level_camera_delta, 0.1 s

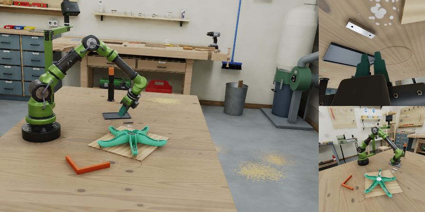R -160 574 1650, -44 86 26, -44 5 -90, 12. Camera 626, 2 30 95, 100 -7 0

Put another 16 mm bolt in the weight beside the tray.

R493498502496478487500
